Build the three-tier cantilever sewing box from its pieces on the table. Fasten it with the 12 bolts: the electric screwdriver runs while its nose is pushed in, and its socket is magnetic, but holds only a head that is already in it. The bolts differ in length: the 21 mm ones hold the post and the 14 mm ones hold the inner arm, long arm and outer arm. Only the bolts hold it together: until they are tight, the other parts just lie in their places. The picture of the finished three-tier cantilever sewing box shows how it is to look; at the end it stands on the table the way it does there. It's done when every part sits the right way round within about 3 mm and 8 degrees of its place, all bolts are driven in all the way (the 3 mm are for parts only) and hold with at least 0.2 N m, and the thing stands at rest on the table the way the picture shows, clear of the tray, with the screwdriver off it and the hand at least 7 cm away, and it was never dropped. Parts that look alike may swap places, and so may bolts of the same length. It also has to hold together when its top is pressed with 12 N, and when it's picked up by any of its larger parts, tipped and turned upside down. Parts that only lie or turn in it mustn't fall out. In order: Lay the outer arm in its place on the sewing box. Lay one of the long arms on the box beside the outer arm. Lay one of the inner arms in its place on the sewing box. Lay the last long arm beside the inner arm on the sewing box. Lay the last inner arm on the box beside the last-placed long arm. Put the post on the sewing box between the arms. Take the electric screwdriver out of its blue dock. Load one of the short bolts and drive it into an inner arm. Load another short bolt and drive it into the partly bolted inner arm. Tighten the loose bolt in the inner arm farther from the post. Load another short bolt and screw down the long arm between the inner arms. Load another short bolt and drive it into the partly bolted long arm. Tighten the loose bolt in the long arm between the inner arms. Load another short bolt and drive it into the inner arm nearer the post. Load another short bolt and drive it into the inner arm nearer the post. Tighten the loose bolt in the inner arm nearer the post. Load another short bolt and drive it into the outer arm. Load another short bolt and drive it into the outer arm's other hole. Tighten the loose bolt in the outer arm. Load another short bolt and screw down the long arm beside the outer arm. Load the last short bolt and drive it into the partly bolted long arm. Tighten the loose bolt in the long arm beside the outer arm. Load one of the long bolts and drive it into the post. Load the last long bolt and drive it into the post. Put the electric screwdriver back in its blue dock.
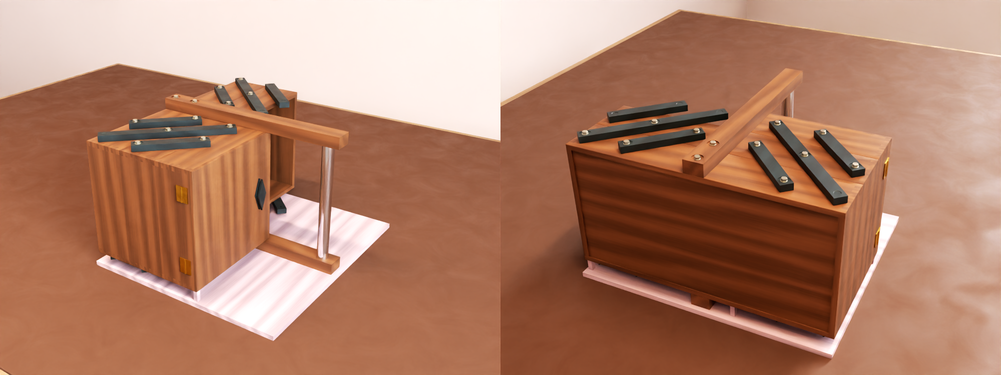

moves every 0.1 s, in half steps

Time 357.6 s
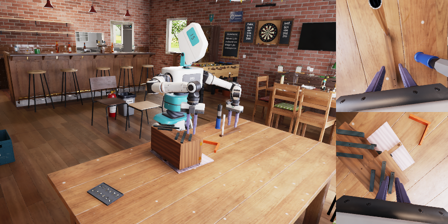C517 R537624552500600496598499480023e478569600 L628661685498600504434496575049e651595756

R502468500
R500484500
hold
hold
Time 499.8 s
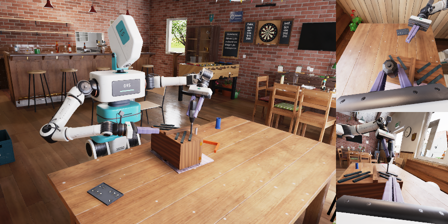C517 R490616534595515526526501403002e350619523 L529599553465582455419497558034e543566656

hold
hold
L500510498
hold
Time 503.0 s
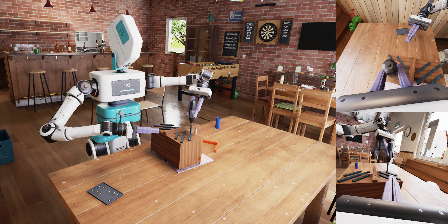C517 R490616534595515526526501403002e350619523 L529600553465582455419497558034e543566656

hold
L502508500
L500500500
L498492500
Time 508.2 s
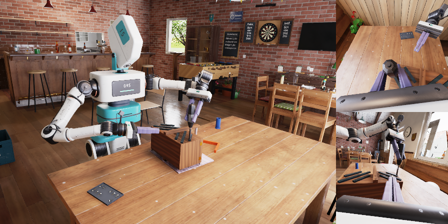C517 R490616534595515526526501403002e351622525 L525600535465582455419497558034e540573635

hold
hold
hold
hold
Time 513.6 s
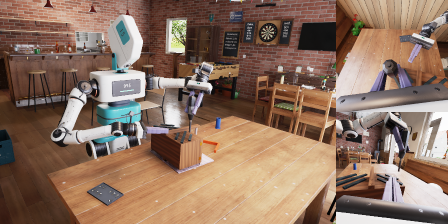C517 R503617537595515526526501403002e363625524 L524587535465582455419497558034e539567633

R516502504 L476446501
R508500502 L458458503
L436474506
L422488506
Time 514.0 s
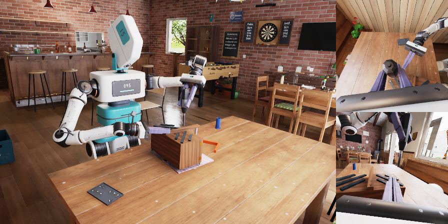C517 R505617538595515526526501403002e366625524 L513580535465582455419497558034e538563632

L418494504500500500500
L424500504
L438504504
L458504503
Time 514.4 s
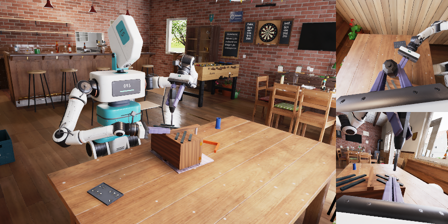C517 R505617538595515526526501403002e366625524 L498580536465582455418497558034e538563632

L478504501
L492504500
hold
hold
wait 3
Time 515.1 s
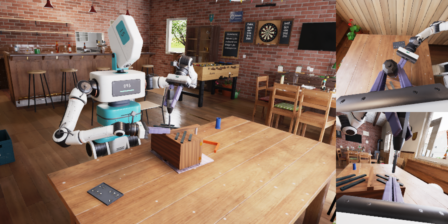C517 R505617538595515526526501403002e366625524 L496581536465582455419497558034e538564631

hold
hold
hold
hold
R500500502
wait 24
L500502502
L500508502
L502512502
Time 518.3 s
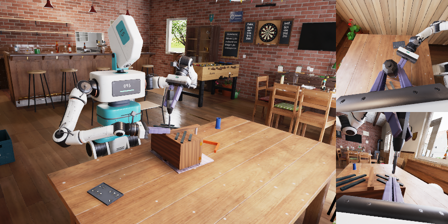C517 R505617538595515526526501403002e366625524 L496582536465582455419497558034e538564632

L502514500
R500498500 L500512500
L500510502
L500510502
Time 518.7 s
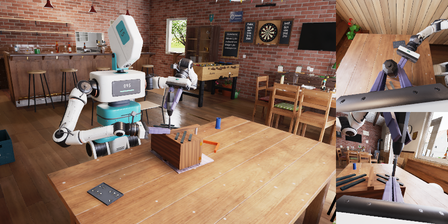C517 R505617538595516526526501403002e366625524 L497585536465582455419497558034e538566633

L500512502
hold
L500508500
hold
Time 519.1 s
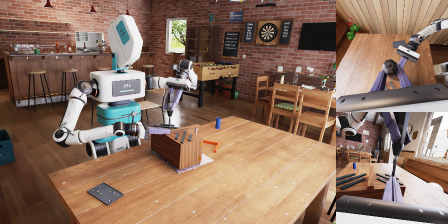C517 R505618538595516526526501403002e366625524 L497585536465582455419497558034e538566633

hold
hold
L500502500
L498500500
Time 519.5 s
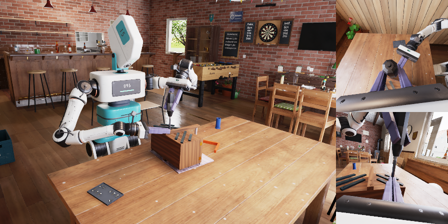C517 R505617538595516526526501403002e366625524 L497585536465582455418497558034e538566633

L498498500500500500500
hold
hold
hold
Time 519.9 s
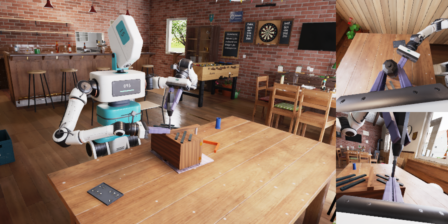C517 R505617538595515526526501403001e366625524 L497585536466583455418497558034e538566633

hold
hold
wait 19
R500500500500500498514
R500500500500500498511
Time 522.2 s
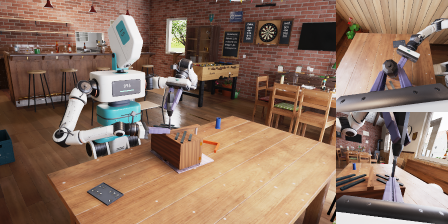C517 R505617538596515526526501403001e366625524 L497585536466583455418497558034e538566633

hold
hold
hold
R496502500
R488502498
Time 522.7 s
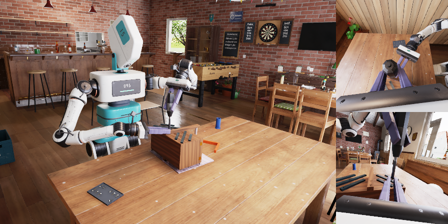C517 R505617538596514526526501403012e365626524 L497586536465582455419497558034e538566633

R476500493 L500494502
R462500489498500502500 L502492502
R448504481494498506500 L506490504
R439512468490498512503 L516490506
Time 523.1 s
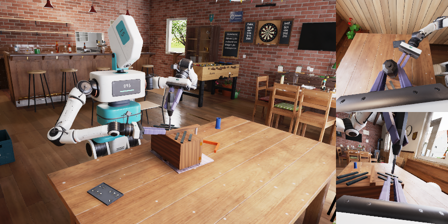C517 R497617535595517526526499403012e358623523 L497585536465582455418497558034e538566633

R439524458484496518500 L534492513
R441536450475494523500 L549496521
R446546441469492531500 L565506528
R450556437465490535495 L567516530
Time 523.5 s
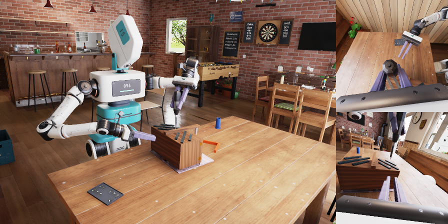C517 R484624524589538524531487406015e348613519 L507585541465582455419497558034e540567638

R450558435465488537500 L559526526
R448556433467486537500 L543530521
R444552432467486537500 L526530513
R442552434467484539500 L512526506
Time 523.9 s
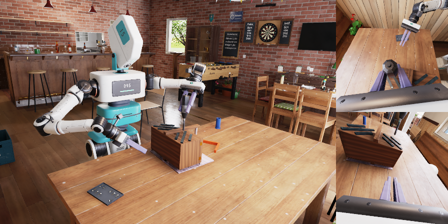C517 R473637510573566519545474415009e349605515 L517591545465582455419497558034e542571644

R442550434469482539500 L504520504
R444550434471480539500 L500510502
R444550434473478539500
R442548434475478539500
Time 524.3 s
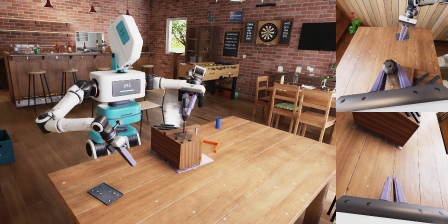C517 R461648495548587511565473429009e355601511 L518594545465582455418497558034e542572645

R442544434477478541500 L500498500
R442542434479476541500
R444544436481476540500
R446544441483476538500
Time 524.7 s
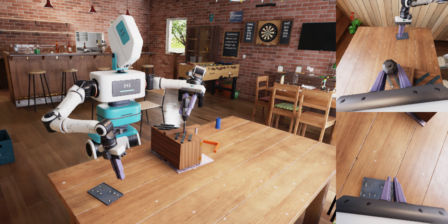C517 R448658481519598503583486446009e364598508 L518594545465582455418497558034e542572645

R455536451487480532500
R467528463489486524500
R481520477494492514500
R490512488496496508500
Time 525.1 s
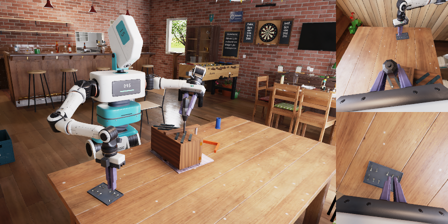C517 R441665473501600497590498457009e370597507 L518594545465582455418497558034e542572645

hold
hold
hold
hold
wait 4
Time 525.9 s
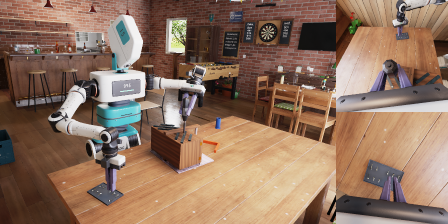C517 R441666473499600496591499458009e371597507 L518594545465582455418497558034e542572645

hold
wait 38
R500506500500506500500 L500500502
R500514500500514500500
R502522500500522498500 L500504502
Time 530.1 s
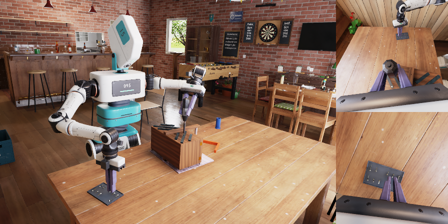C517 R441668472499600496587499451009e371598507 L518595545465582455418497558034e542572645

R502526500500526498500 L500506502
R500524500500522500500 L500506502
R500520500500512500500 L500504500
R502514500 L500502500
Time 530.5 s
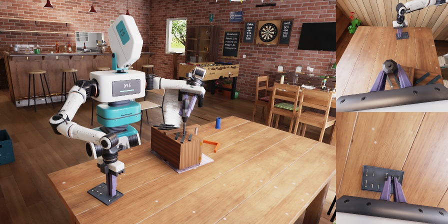C517 R441673472499600496580499440009e372600508 L518596546465582455418497558034e542573646

R500510500500502500503 L500502500
R500506500500500500503 L500500502
R500504500500500500503
R498504502500500500495
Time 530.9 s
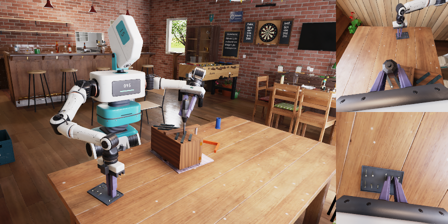C517 R441673472499600496580499440012e372601508 L518597546465582455418497558034e542573646

hold
hold
hold
hold
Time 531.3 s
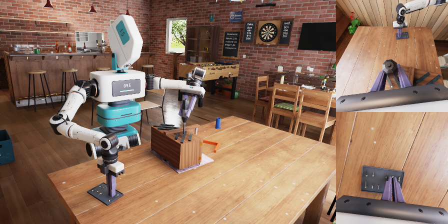C517 R440673472499600496580499440005e372601508 L518597546465582455419497558034e542573646

R500504498500500500495
hold
hold
hold
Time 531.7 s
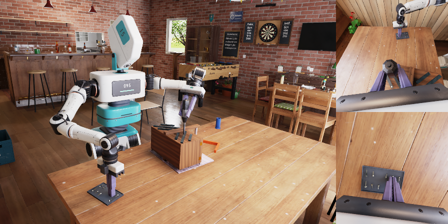C517 R441673472499600496580499440002e372601508 L518597546465582455418497558034e542573646

hold
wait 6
Re498486494 Le498506494
hold
hold
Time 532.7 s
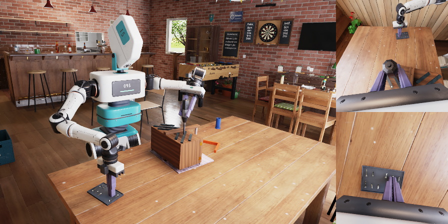C517 R441673472499600496580499440002e372599507 L518597546465582455419497558034e542574646

R500504500
hold
L500498500
R500496500 L500500500
R502486500
R504466504500500498500 L500504500
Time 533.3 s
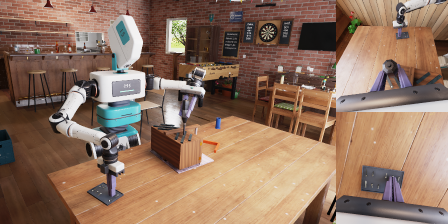C517 R441672472499600496580498440002e371598507 L518597546465582455418497558034e542574646

R508452510502502494500 L500506500
R519450521504506486500 L500506500
R531454535509510480500 L500506500
R539462543511512474500 L500508500
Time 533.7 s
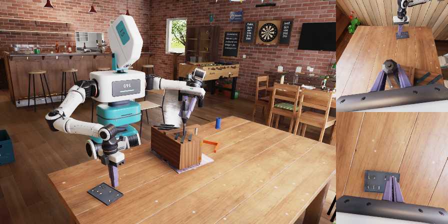C517 R445662477508600499577493436002e367596506 L518598546465582455418497558034e542575646

R545466549511514470500 L500508500
R547468549513514468500 L500508500
R549466549515514468500
R549466551515514468500 L500508500
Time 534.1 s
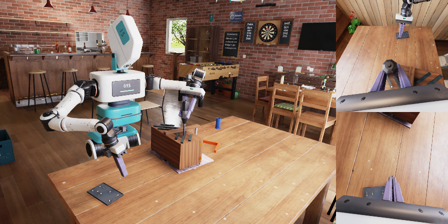C517 R455654487531595506567483427002e360597508 L518598546465582455418497558034e542575646

R547466551515512470500
R547466551517512470500 L500508500
R547466549517512470500
R547464549519512468500
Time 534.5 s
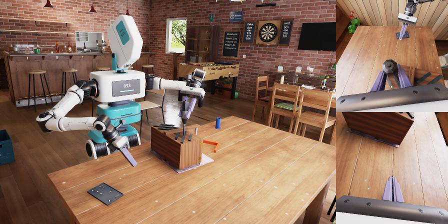C517 R465646498552585512555478419002e355599510 L518599546465582455418497558034e542575646

R547462549519512468500 L500508500
R545462549519510470500
R545464549519510470500
R545462551521510471500 L500508500
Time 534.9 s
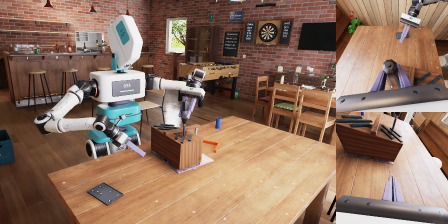C517 R474637509571568518542479412002e351603513 L518599546465582455418497558034e542575646

R545462551521508471500
R545462549521508471500
R543462549521508473500
R543460549523506473500
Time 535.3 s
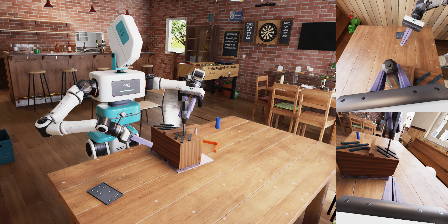C517 R484629520585549522532486407002e351608516 L518599546465582455418497558034e542575646

R543460549523504471500
R541462547523504471500
R541464547521504473500
R543468543519504476500
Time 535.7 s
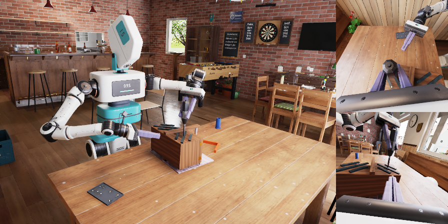C517 R493621531593525526528495404002e354617520 L518599546465582455418497558034e542575646

R543474537514502482500
R543486525510502488500
R542498517
R532502511
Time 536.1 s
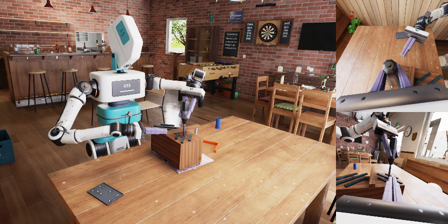C517 R502617537596514526526501403002e362623522 L518599546465582455418497558034e542575646

R520502507500500500500
R510502502
hold
hold
